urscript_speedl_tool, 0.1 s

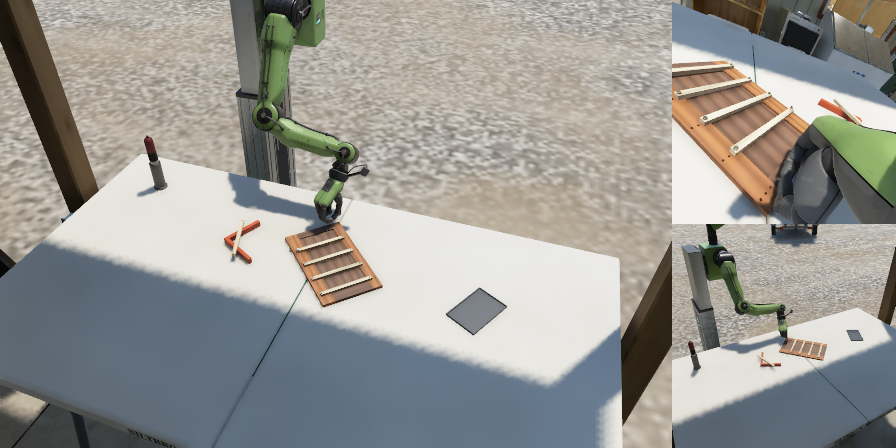R -23 1170 1384, 10 99 -13, -75 -2 -66, 0, tips 17 39 106, 19 52 108, 7 43 68, -10 41 60. Base. Camera 1197, -1 65 76, 100 1 0

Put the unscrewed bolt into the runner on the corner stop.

speedl(in_tool([0.004, 0.001, -0.019, 0.00, 0.00, 0.00]), a=5)
rq_move(255)
set_thumb([0.012, -0.002, -0.009])
set_index([0.000, 0.000, 0.000])
set_middle([0.000, 0.000, 0.000])
set_ring([0.000, 0.000, 0.000])
set_base([0.000, 0.000, 0.00])
